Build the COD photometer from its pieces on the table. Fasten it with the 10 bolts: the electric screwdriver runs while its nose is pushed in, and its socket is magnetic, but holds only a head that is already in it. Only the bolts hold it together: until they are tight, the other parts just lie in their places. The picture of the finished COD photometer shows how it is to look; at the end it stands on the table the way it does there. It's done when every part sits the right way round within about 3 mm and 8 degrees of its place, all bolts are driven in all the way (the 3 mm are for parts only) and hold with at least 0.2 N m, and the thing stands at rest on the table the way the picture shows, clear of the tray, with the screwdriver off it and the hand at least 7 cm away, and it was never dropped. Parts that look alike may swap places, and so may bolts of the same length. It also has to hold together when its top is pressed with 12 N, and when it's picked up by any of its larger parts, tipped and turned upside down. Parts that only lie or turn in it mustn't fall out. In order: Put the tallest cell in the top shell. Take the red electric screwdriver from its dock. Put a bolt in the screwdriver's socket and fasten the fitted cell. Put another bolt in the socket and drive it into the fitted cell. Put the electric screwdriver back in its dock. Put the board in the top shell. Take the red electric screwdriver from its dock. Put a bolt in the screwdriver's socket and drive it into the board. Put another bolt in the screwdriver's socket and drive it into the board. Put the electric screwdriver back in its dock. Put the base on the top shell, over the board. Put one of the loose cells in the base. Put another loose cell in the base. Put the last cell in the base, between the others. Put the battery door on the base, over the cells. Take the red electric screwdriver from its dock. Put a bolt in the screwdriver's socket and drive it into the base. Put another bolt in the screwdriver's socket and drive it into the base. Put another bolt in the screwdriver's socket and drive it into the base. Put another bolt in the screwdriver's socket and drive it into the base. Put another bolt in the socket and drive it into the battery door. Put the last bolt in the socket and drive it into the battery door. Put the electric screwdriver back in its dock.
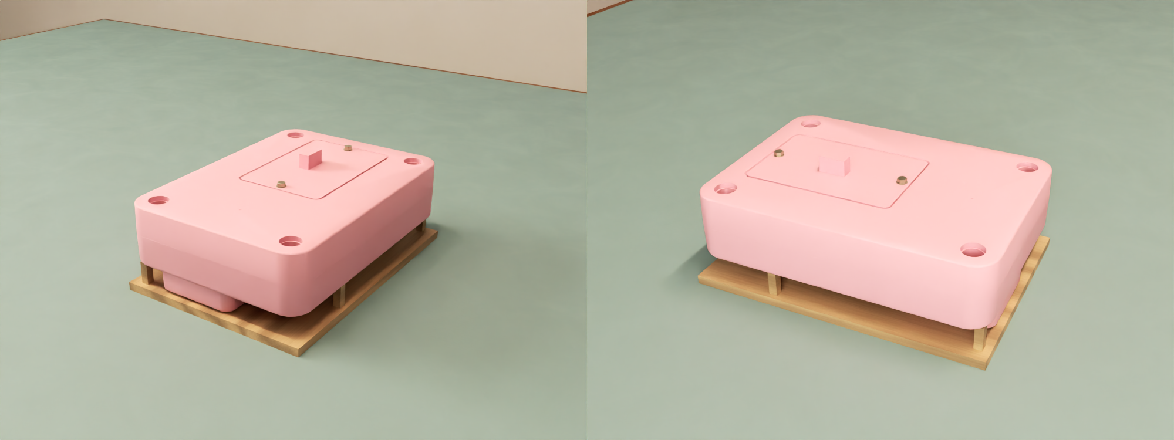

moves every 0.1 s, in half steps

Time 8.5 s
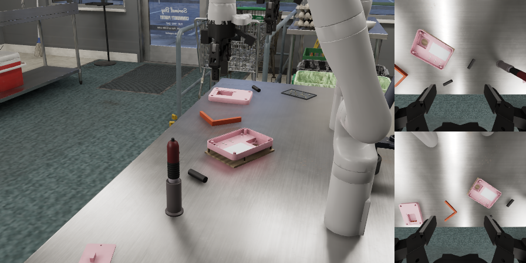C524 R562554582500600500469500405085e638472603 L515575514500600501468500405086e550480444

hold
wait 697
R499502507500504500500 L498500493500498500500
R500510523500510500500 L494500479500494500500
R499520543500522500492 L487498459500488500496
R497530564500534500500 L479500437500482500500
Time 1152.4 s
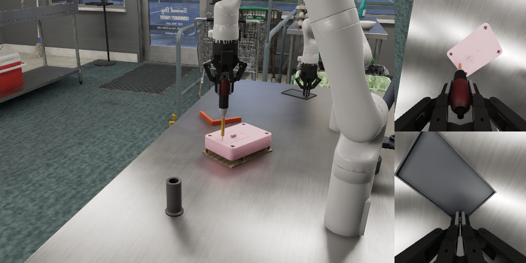C524 R633644695501600501600499496002e623493661 L520590534500600503600500506029e554481467

hold
hold
hold
hold
hold
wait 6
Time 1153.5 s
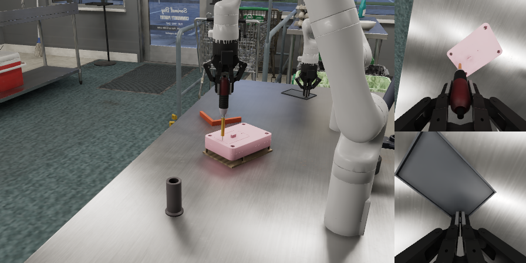C524 R633644695501600501600499496002e623493661 L520590534500600503600500506029e554481467

hold
hold
hold
hold
hold
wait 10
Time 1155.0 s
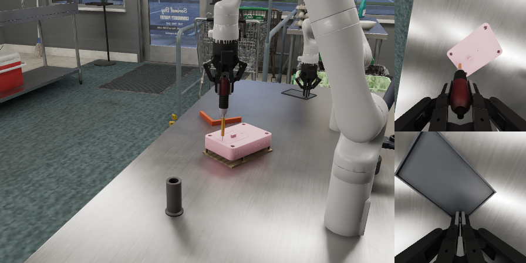C524 R633644695501600501600499496002e623493661 L520590534500600503600500506029e554481467

R500504500
R499504507
R496504517
R494504523
R493504525
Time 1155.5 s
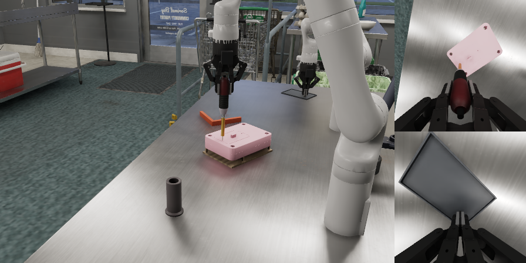C524 R632644699501600501600499496000e623494662 L520590534500600503600500506029e554481467

R494504523
R494504521
R496504512
R498504506500500500507
hold
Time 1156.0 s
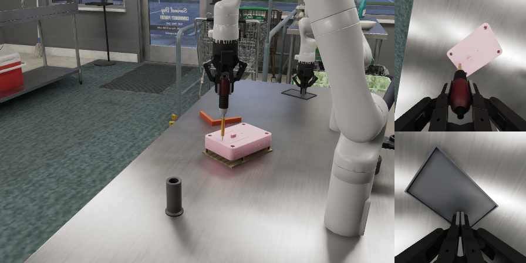C524 R631644703501600500600499496005e621495663 L520590534500600503600500506029e554481467

hold
hold
hold
R500490500
R500480500
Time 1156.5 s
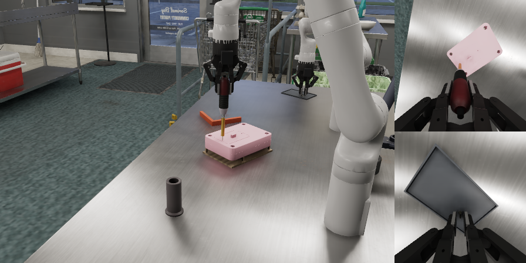C524 R631643702501600500600499496013e621496663 L520590534500600503600500506029e554481467

R500470497
R500466490500498500497
R499468489
R499478492
R499488494
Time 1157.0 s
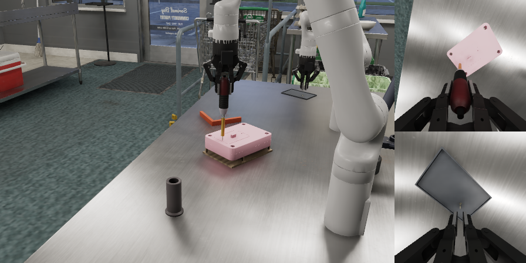C524 R631636700501600501600499497010e622491657 L520590534500600503600500506029e554481467

R501496498
hold
hold
hold
hold
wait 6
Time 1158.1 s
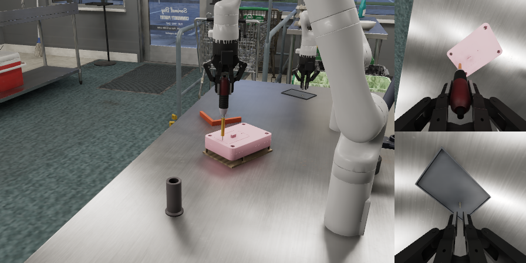C524 R631636700501600501600499497010e622490656 L520590534500600503600500506029e554481467

hold
hold
hold
hold
hold
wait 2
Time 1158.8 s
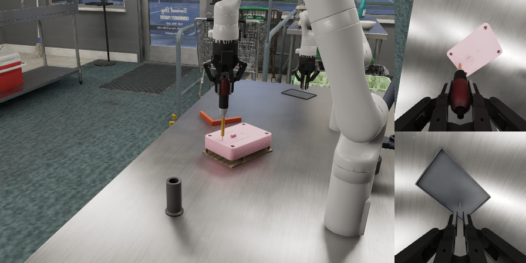C524 R631636700501600501600499497010e622490656 L520590534500600503600500506029e554481467

hold
hold
hold
hold
hold
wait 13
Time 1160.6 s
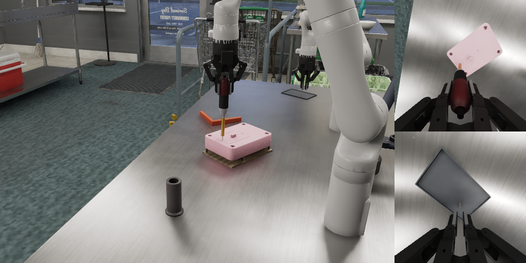C524 R631636700501600501600499497010e622490656 L520590534500600503600500506029e554481467

hold
hold
hold
hold
hold
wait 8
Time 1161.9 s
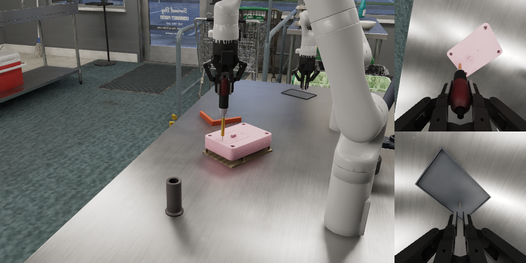C524 R631636700501600501600499497010e622490656 L520590534500600503600500506029e554481467

hold
hold
hold
hold
hold
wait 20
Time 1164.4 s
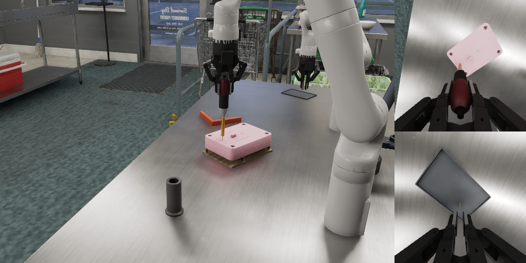C524 R631636700501600501600499497010e622490656 L520590534500600503600500506029e554481467

hold
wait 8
R500504500
R500516500499498502500 L500500500
R501530498499496502500 L498502499
R501536498500494500500 L498504499
